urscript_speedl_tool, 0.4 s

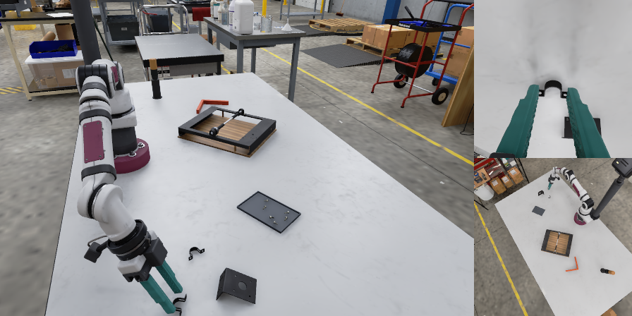R -117 549 385, 40 91 -7, 16 0 99, 32. Camera 575, 1 52 86, 100 -1 0

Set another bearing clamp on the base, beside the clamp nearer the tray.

speedl(in_tool([0.004, 0.002, 0.022, 0.00, 0.00, 0.00]), a=5)
rq_move(152)
